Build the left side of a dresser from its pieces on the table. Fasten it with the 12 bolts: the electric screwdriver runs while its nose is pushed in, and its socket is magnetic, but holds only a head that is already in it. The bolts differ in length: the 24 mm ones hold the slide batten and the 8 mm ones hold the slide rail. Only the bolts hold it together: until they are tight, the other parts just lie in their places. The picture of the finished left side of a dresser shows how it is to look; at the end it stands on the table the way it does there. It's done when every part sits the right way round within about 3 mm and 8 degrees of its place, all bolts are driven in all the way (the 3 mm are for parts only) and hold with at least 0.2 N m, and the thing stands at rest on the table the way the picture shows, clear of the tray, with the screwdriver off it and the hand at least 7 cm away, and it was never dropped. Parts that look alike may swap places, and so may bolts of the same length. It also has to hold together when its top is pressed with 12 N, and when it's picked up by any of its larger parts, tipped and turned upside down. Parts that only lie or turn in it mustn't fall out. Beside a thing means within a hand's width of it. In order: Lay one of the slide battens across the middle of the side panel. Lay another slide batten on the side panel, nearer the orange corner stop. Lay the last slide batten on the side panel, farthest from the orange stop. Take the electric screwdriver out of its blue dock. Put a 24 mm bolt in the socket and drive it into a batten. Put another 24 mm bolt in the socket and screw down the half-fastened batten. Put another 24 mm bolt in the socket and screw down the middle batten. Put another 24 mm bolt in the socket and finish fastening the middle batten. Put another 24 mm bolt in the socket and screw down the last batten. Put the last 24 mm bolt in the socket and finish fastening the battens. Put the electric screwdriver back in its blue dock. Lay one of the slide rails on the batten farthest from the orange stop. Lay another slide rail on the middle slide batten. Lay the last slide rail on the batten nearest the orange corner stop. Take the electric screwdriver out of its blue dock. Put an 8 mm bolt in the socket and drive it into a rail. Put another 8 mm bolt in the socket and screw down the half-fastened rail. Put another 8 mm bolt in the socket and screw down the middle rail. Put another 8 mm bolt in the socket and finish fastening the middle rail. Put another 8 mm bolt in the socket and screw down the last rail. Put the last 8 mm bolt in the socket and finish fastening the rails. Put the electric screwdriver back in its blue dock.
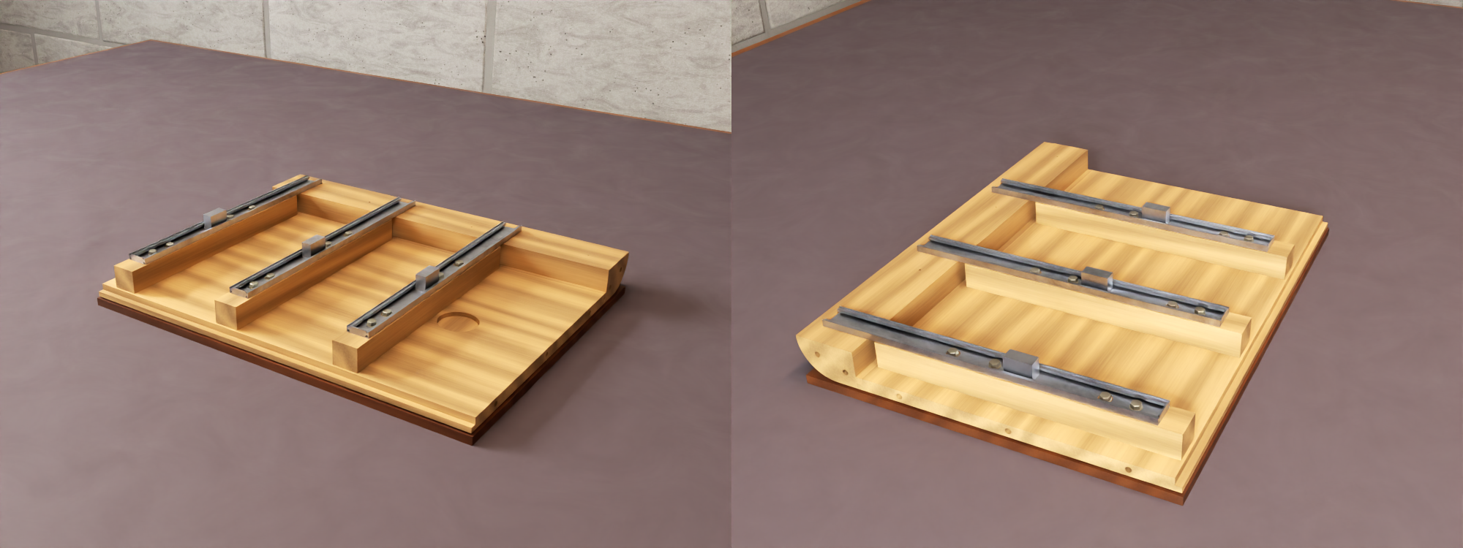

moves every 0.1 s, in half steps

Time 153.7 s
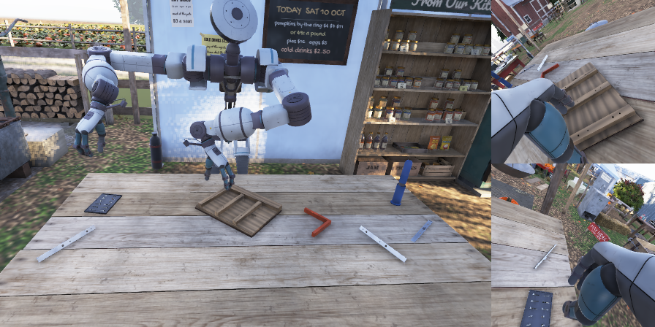C525 R355622526500600500457500410033t521531653i530584654m506584654e317546654 L481663547501600500417501556108t521507654i533375655m508380656e564575554

hold
Li500499500
hold
hold
hold
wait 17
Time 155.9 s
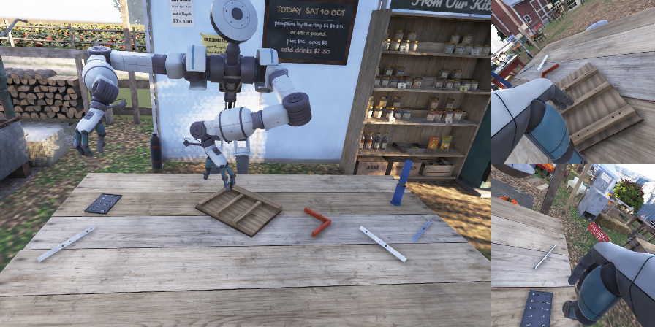C525 R355622526500600500457500410033t521531653i530584654m506584654e317546654 L481663547501600500417501556119t521514652i534370654m509370654e564575554

L507496499502500501500t500497501i500503501m500504500
L520488499504500501500t500494501i500506501m500507500
L539480498507500503500t500491501i500509500m500510500e542462502
L558472500511502504500t500489501i500510500m500511500e558430501
L576464498515502506500t500489500i500510499m500511500e584426512
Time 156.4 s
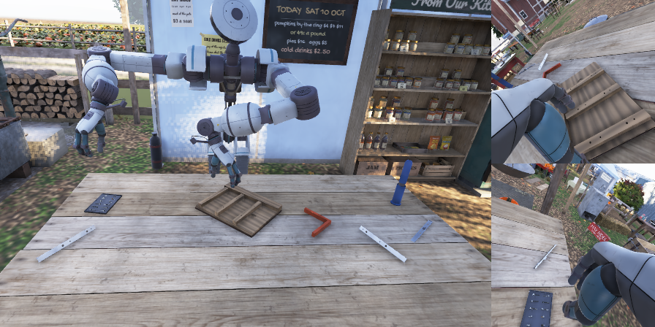C525 R355622526500600500457500410033t521531653i530584654m506584654e317547654 L490659547498600505418496557101t521503653i533382654m509382654e572568555

R502500501 L590458501519502507500t500489500i500510500m500511500
L601454501519502506500t500489500i500511500m500511500
L603452500519504506500t500489500i500511500m500511500e622454551
L602450498519504507500t500489500i500511500m500511500
L598454498519504507500t500490500i500511500m500511500
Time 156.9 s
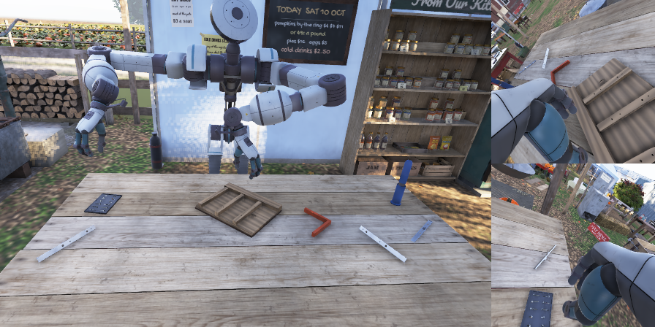C525 R355622526500600500457500410033t521531653i530584654m506584654e317546654 L515646548492597521420481557067t521486653i533399654m509399654e602555566

L598460502519504507500t500490500i500505500m500505500e608466569
L599456501516504509500t500498500i500505500m500505500
L603454500513504510500t500498500i500503500m500503500
L606458504511504511500t500502500i501500500m500501500e600474594
L608460504509504510500t500495500i500502500m500502500
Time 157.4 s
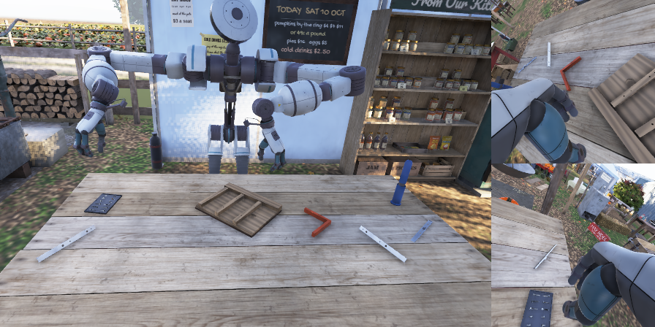C525 R355622526500600500457500410033t521531653i530584654m506584654e317546654 L541636550485593533425467557056t521481653i534404654m509405654e629547587

L608462504509504510500t501489499i500505500m500504499
L608464500509506510500t501485498i499507499m500507499
L607468495508506512500t500501500i500499500m500499500
L605470495506506511500m500497501
L605468501504506510500i501496501
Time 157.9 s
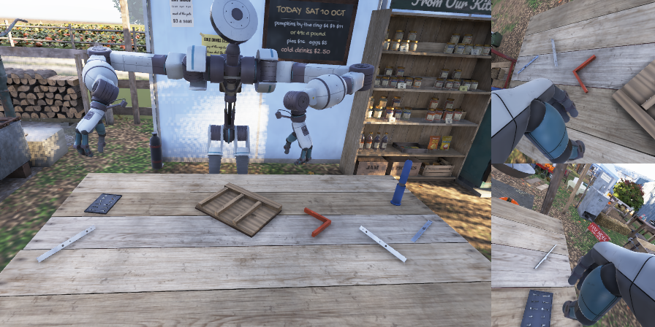C525 R355622526500600500457500410033t521531653i530584654m506584654e317547654 L566627550478589540431457558047t522475653i533407654m509407654e648546615

L605468505501506507500i500499500
L605472505500506506500
L608476504499508508500e533502595
L610476505499508508500
L613474504497506507500
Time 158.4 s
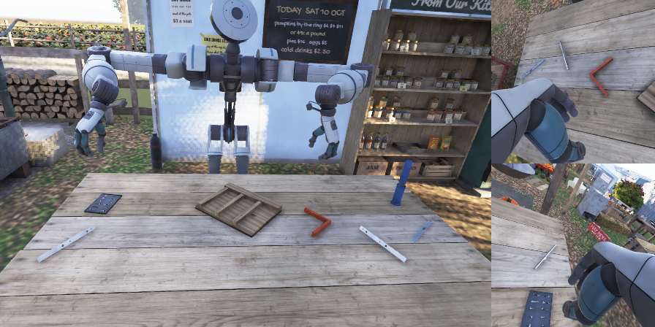C525 R355622526500600500457500410033t521531653i530584654m506584654e317546654 L596619552474587541439452563051t521478653i533406654m509406655e658547640

L609478507495506507500
L606472504493508506500
L604470503494508504500
L604474503493508501500
L606478504491508501500
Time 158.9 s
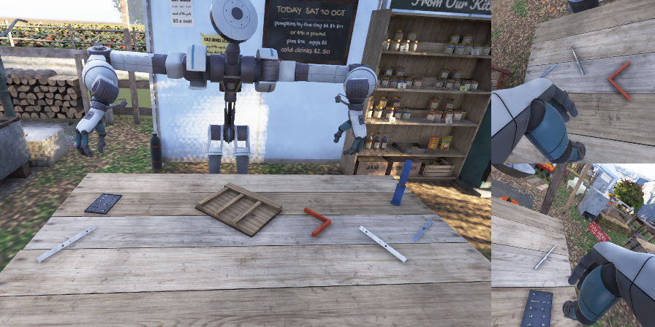C525 R355622526500600500457500410033t521531653i530584654m506584654e317546654 L621613553472588539445452569051t521478653i533406654m509406655e661550659

L608482504490508498500
L611484503490508498500
L611488503489508496500
L610488505489508496500
L607488506490508494500
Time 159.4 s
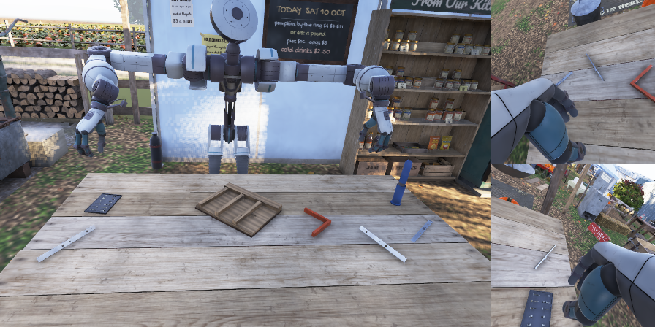C525 R355622526500600500457500410033t521531653i530584654m506584654e317546654 L652609554477592532450461577051t521478653i533406654m509406655e662551671

L609488507488508491500e500512532
L609492507487508489500
L608494509488508487500
L605490505488508487500
L604498503489510485500
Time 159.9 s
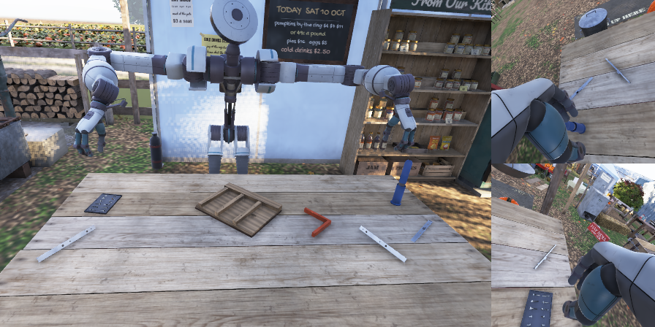C525 R355622526500600500457500410033t521531653i530584654m506584654e317547654 L680607556488596524453473584051t521478653i533406654m509406655e662553679

L603500500488510482500
L603502502488508480500e499508513
Re501498498 L592506507490506483500
L579504506493506486500e499508508
L561498503492506488500
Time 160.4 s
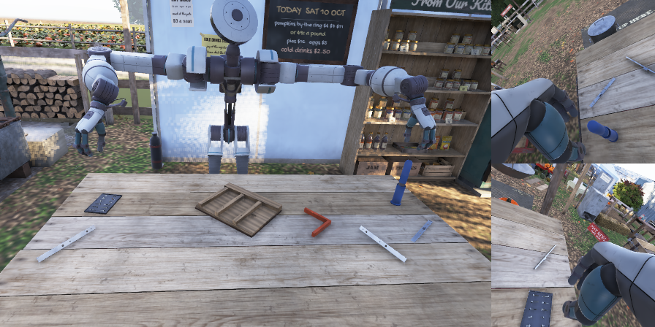C525 R355622526500600500457500410033t521531653i530584654m506584654e317547654 L705607557503599516457486589051t521478653i533406654m509406655e661554681

L540506503
L523498501496502494500
hold
L502502501
hold
hold
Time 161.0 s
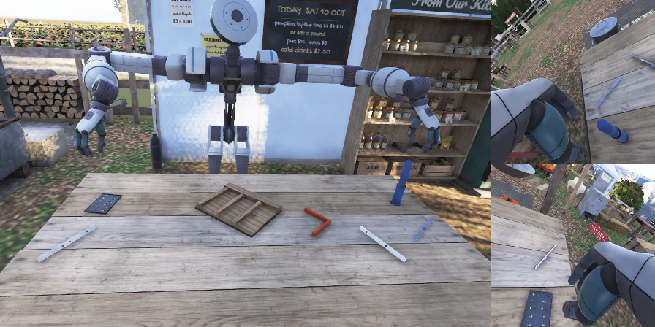C525 R355622526500600500457500410033t521531653i530584654m506584654e317547654 L709607557506599514457490590051t521478653i533406654m509406655e661554682

hold
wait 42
L495508496
L487520490
L477536482502500501500
L469546475
